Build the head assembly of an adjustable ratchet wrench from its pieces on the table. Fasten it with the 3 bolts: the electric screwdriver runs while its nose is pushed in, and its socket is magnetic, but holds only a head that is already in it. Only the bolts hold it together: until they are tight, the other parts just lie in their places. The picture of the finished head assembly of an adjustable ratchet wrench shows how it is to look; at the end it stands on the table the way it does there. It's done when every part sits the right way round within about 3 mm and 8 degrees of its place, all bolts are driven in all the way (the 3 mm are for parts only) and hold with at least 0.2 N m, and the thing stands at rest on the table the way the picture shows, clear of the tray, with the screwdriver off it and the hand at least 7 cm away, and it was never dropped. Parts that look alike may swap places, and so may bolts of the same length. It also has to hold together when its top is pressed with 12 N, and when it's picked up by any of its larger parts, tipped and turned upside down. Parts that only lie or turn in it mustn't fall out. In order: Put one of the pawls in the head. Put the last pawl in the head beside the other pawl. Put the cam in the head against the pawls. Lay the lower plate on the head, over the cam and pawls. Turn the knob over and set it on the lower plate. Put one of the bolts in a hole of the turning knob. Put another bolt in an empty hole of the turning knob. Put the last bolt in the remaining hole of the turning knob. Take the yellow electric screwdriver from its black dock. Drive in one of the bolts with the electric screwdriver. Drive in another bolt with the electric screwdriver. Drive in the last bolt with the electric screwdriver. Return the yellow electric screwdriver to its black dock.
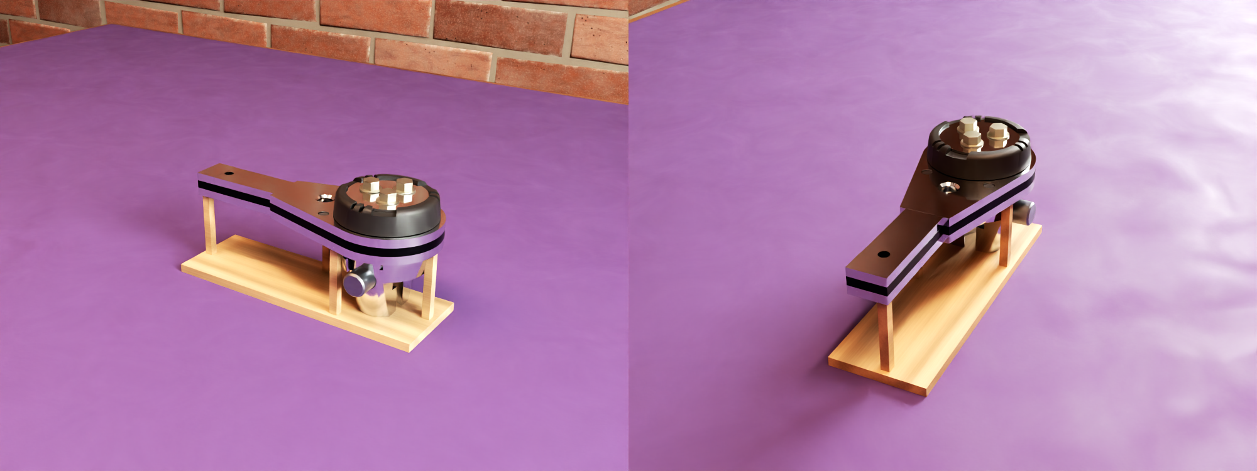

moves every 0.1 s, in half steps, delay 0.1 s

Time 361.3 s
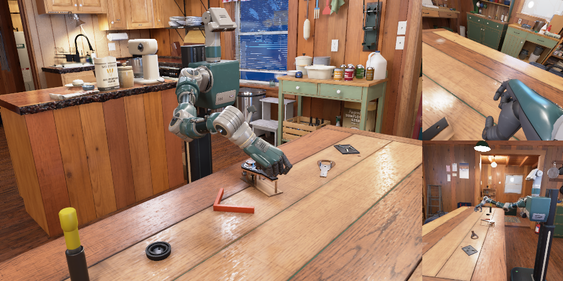C518 R546607493525591532579500438023t516519607i517570607m507544571r490540563l479539557e474583560

R507494485499510499500
Rr500500502l500500501
Rl500500501
R498498504499500501500
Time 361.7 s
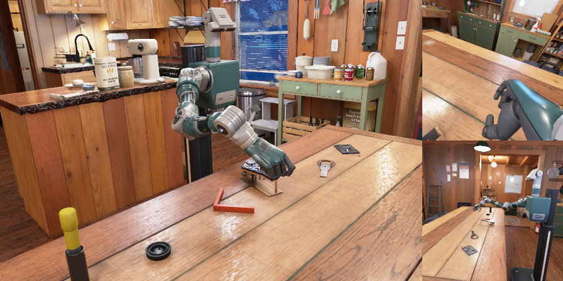C518 R547606491527591531576500435022t517521606i517572608m507544574r490540566l479539559e475582560

hold
hold
B499501501
B495508510
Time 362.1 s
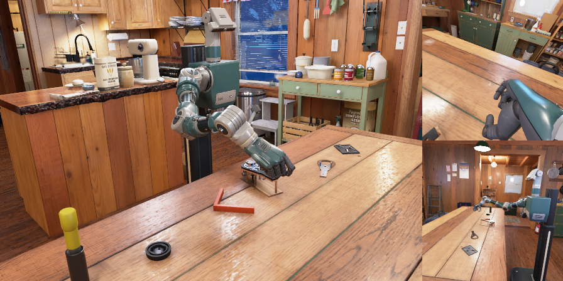C518 R547606491526591531576500435022t517521606i517572608m507544574r490540566l479539560e475582560

B487519524
B478531540
B470541551
B466547558
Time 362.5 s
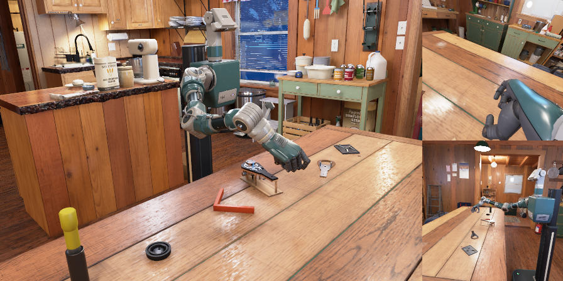C518 R569606512523591533582500443022t517521606i517572608m507544574r490540566l479539560e490582573

B465547560
B467544557
B472537548
B480527535
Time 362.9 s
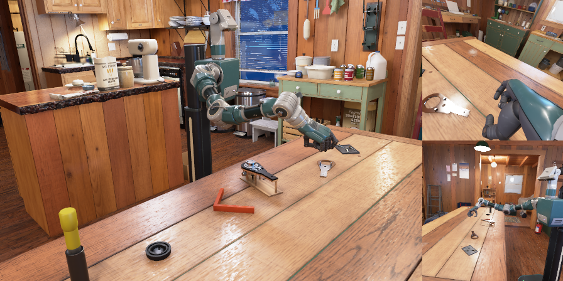C518 R599606551517592536591500458022t517521606i517572608m507544574r490540566l479539560e511582598

B489515520
hold
hold
hold
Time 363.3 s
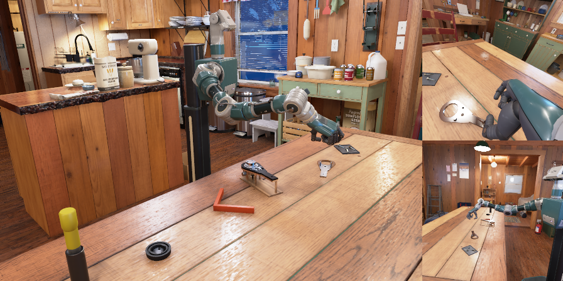C518 R604607559516591537592500461022t517521606i517572608m507544574r490540566l479539560e515581603

hold
hold
hold
hold
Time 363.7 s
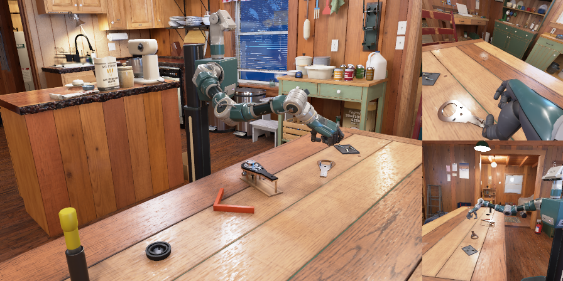C518 R604606559516592537592500461022t517521606i517572608m507544574r490540566l479539560e515582603

hold
hold
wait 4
R498500504
R498506504
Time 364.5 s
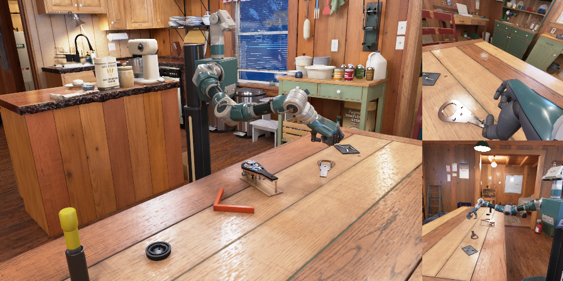C518 R604606559516592537592500461022t517521606i517572608m507544574r490540566l479539560e515582603

R500514506
R504524507
R505532509
R503538509
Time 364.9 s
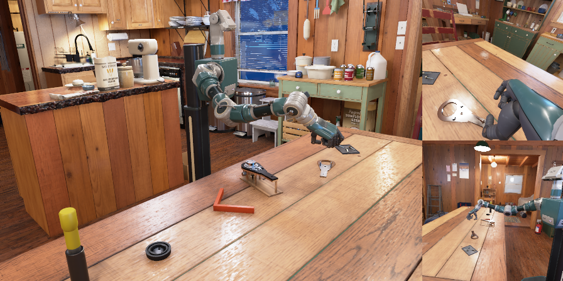C518 R605611560516591537592500461022t517521606i517572608m507544574r490540566l479539560e515584604

R500538508
R498528507
R498518507
hold
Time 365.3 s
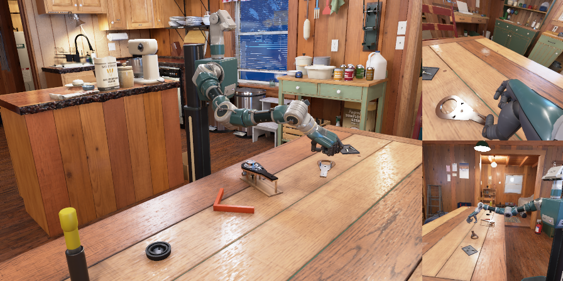C518 R605618561516591537592500461022t517521606i517572608m507544574r490540566l479539560e514587605

R498500504
R498498504500498500500
hold
hold
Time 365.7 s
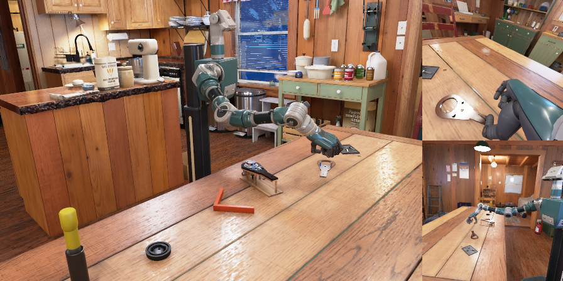C518 R605619561515591537592500462022t517521606i517572608m507544574r490540566l479539560e515587605

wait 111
R498502504i500499500
R498512504t500503499i500497499m500500498r500500498l500500499
R497530506m500500497r500500497l500500497
R493554507t500503499i500497499m500500497r500500497
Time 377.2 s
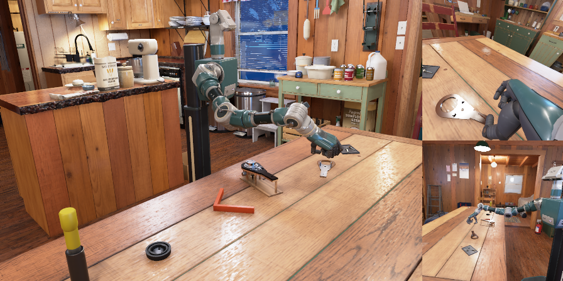C518 R605621561515591537592500462020t517523606i517571607m507544573r490540565l479539559e515588606

R493568507499498499500t500502500m500500497r500500497l500500497
R494566506t500499501i500501501m500500503r500500502l500500502
R496554504r500500502
R497536506
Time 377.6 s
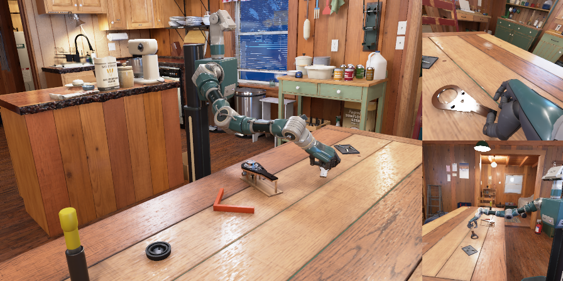C518 R604635562515592537593500463018t517524606i517569607m507544572r490540564l479539558e515593608

R497520503500500500500r500500502
Rr500500501l500500501
hold
hold
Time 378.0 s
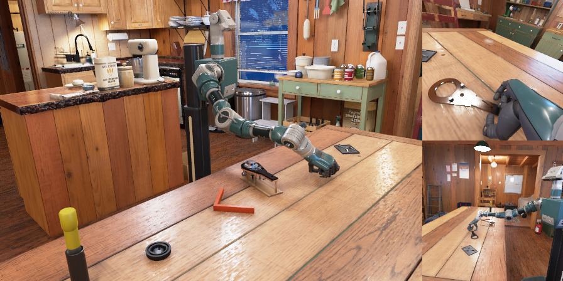C518 R604639562515591538593500463019t517523606i517570608m507544575r490540566l479539560e515594609

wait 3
R500498503
R501500504
R500502506
R498506504
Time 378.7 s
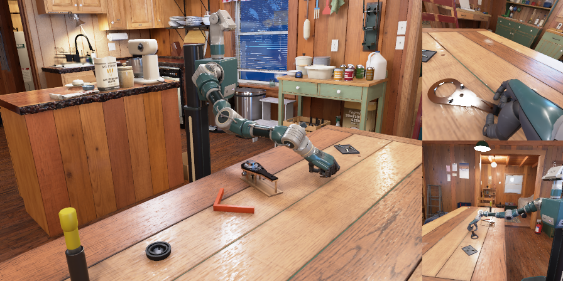C518 R604639562515591538593500463019t517523606i517570608m507544575r490540566l479539560e515594609

R497506503
R500504503
R500504503
hold
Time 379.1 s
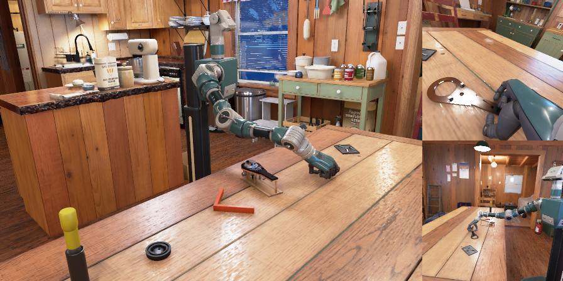C518 R604641562515591538593500463019t517523606i517570608m507544575r490540566l479539560e516594609

R497500503
R497500503
R497502503
R498502504
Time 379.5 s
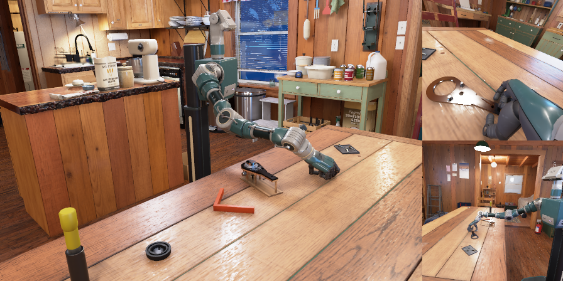C518 R604641562515591538593500463019t517523606i517570608m507544575r490540566l479539560e516594609

R500502503
R498498504
R498498504
hold
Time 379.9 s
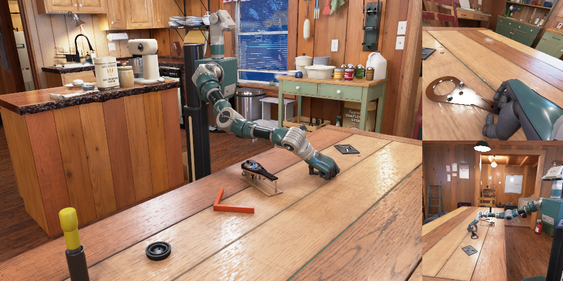C518 R604641562515591538593500463019t517523606i517570608m507544575r490540566l479539560e516594609

Rt499500500
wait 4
Rt500503500i500497500
Rt500505500i500495500
R500500503
Ri500495500
Rt500502500i501495500
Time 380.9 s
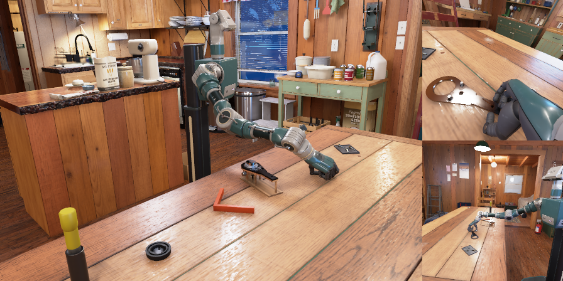C518 R604641562515591538593500463013t517527606i517566608m507544575r490540566l479539560e517594609

Rt500502500i501495500
Rt500503500i500500499
Rt500501499i500497498m500500499
Rt500506497i501493496m500500497r500500498l500500498
Rt501510496i502488495r500500497l501500497
Rt500511496m500500497
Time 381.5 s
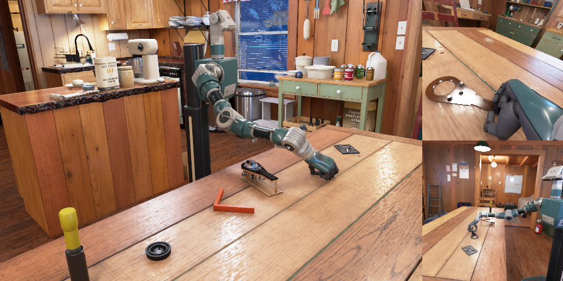C518 R604641562515591538593500463010t518529606i518564607m507544573r490540565l479539559e517594609

Rt501512495i503486494m500500497r500500497l501501497
Rm500500497r500500497
Rm500500497l500500498
Rm500500497r500500497l500500498
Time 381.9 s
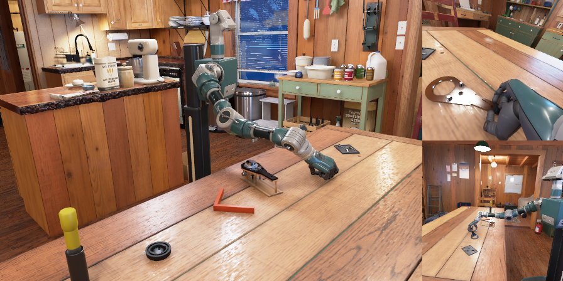C518 R604641561515591537593500463010t519529607i519563608m507544569r490540561l480540555e517594609

Ri501487493m500500497l500500498
Rm500500497r500501497l500500498
R500498506m500500497l500501498
R500494506496500501500
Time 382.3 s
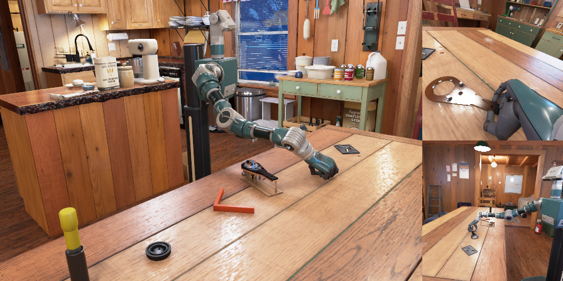C518 R604641561515591537593500463010t518529607i518563608m507544565r491541558l479540553e517594609

R500484506490500504500m500501498r499501499
R500472508483500505500r499501499l500501499
R501460510477500508500
R503452511474500511500r500501499
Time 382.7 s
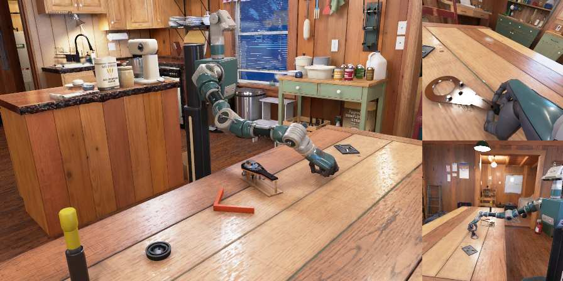C518 R604638562512595529593500463010t518529607i518563608m507545563r490542557l479541551e512595608

R504450513471500511500
R502452517471500511500r500501499
R502452520470500512500
R507452521469500510500
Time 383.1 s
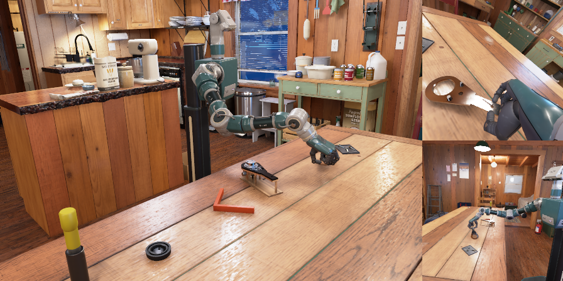C518 R605628564504600509593500463010t518529607i518563608m507545563r490542556l479541551e509593606

R512452522469496510500
R518454522470492512500
R523458522470486512500
R529460525470478509500
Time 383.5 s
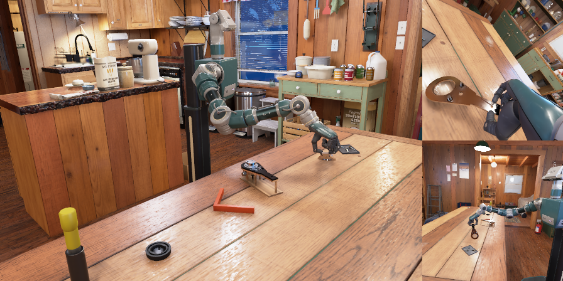C518 R608619567495599485594499467010t518529607i518563608m507545563r490543556l479541551e512590605

R535462528469472508500
R539466532467468506500
R540468539467464503500
R537468545469460502500
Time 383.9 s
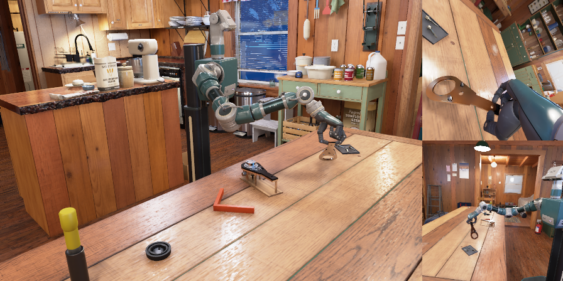C518 R616611571496592461599499487010t518529607i518563608m507545563r490543556l479541551e516588606

R534472548467458501500
R530476549468458498500
R520478550468456495500
R510482551469454491500
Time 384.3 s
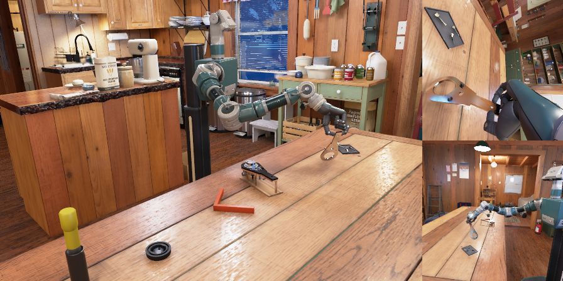C518 R624604580511580441598500519010t518529607i518563608m507545563r490543556l479541551e516588605

R501484551471456489500
R494486552471456486500
R490488551472458485500
R483492546472462482500
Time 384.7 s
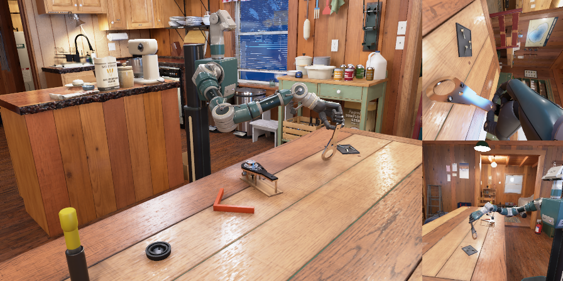C518 R625601591539563433587500550010t518529607i518563608m507545563r490543556l479541551e506589603

R476494542475466480500
R471496539477470478500
R468500536477476478500
R467502534477480478500
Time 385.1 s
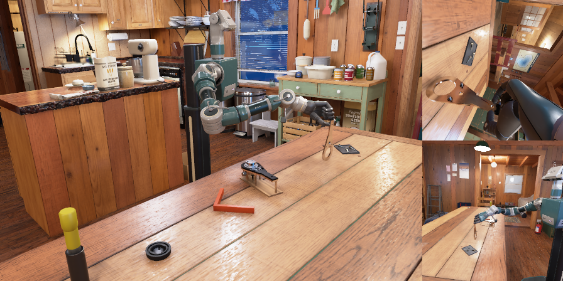C518 R621599599563542435572500569010t518529607i518563608m507545563r490543556l479541551e493590602

R465504533482486481500t500512493
R464506532486494485500
R464510532
R465514533499500499500
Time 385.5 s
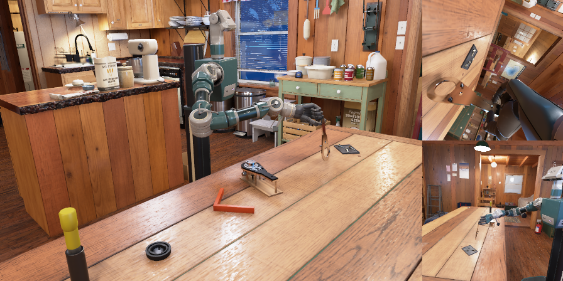C518 R613600606572525436566500575010t518529607i518563608m507545563r490543556l479541551e483595604

R475512523
R488506511
hold
Ri502487494
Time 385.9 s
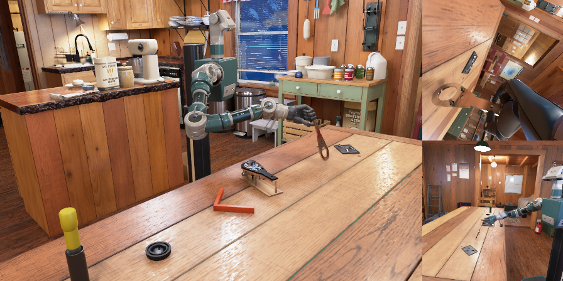C518 R609601610573525436566500575010t518529607i518563608m507545563r490543556l479541551e480596605

hold
hold
Ri502487493
hold
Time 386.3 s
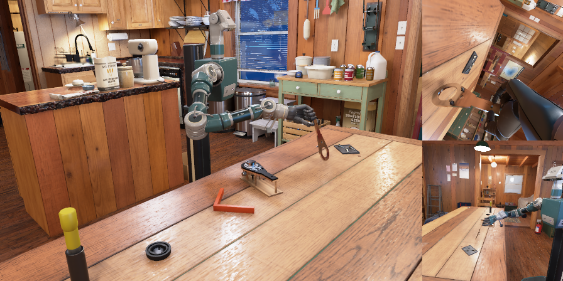C518 R609601610572525436566500575010t518529607i518563609m507545563r490543556l479541551e480596605

R500502500t500507496i501492496
Rt500501500i500498500
R494504506501500501500t500499500i501500500
R481510518504500504500
R471514528507500507500
R468518530508500509500
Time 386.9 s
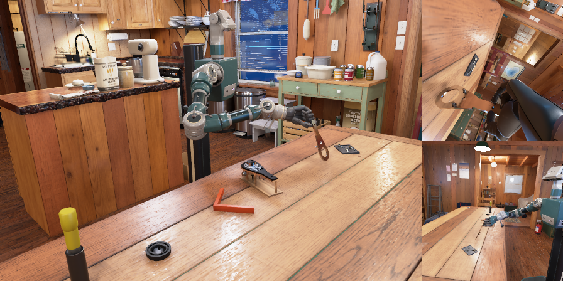C518 R606604613572530437566500575011t518528607i518563609m507545563r490543556l479541551e477596605

R471524528508500509500i499500500
R472528526508500509500
R472530526507500510500
R472532526507500510500
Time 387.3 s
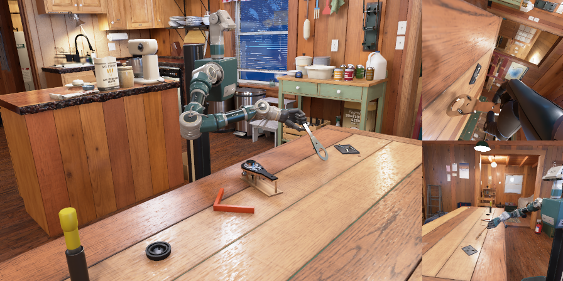C518 R600610618569538439566500575011t518528607i518563609m507545563r490543556l479541551e473596606

R475536523508500509500t500501500
R478540521508500509500
R480544519507500510500
R483544517507500510500
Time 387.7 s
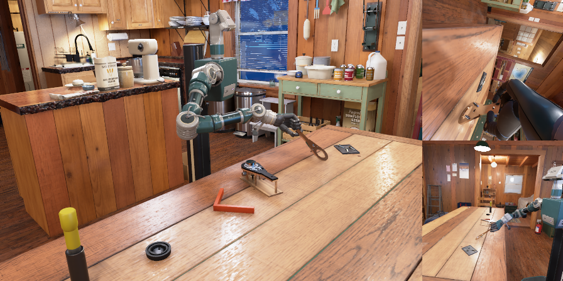C518 R594619623567546441566500575011t518528607i518563609m507545562r490543556l479541551e470597608

R485544517508500509500
R487544515508500509500
R488542514508500509500t501500500
R490542510508500509500i501500500
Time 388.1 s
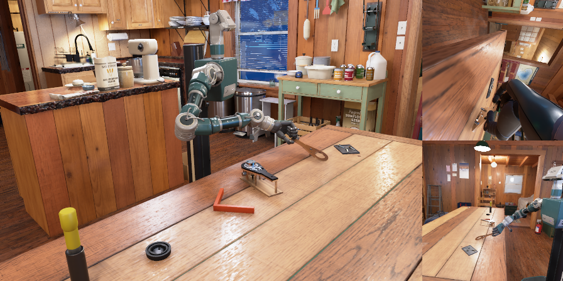C518 R591629626563554444566500575011t518529607i518564609m507545563r490543556l479541551e468599609

R490546510507500510500
R493544507505500509500
R496536507507500507500t499501499
R497522506507500507500
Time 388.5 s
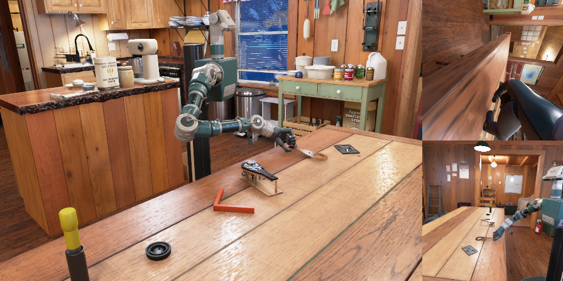C518 R590638627560561447566500575011t519529607i518564609m507545563r490543556l479541551e468600610

R498508504506500506500
Rt499500500
R497500506503500503500t499495500i499504500
R494498508t499494500i499505500
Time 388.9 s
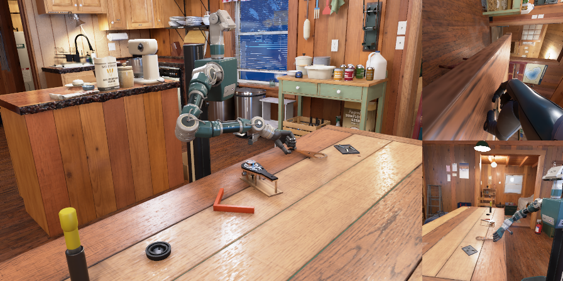C518 R589640627558564449566500575012t518528607i518564609m507545563r490543556l479541551e469599609

R488498511i499505500
R481498518t500497500i499505499m500499505r500498503l500498502
R475496521t500498500i499504499m500499506r500498506l500498505
R477488522m500500506r500499505l501498505
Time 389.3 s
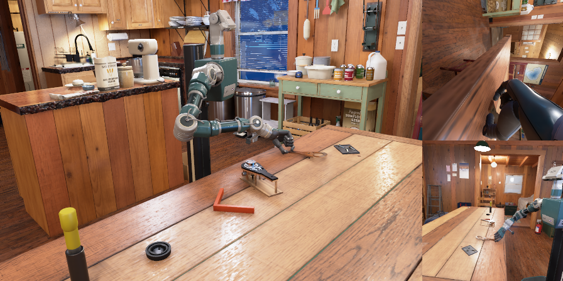C518 R586639631558564450566499575020t517522606i517571608m507544567r490541559l478540553e466599610

R480476519t499497500i499503500m500500506r500500503l500500503
R484458515499502501500m500500505r500500502l500500502
R491450505501508501500t499496500i500504500m500499504r500500502l500500502
R500456500506518506500t499495501i499505500r500500502
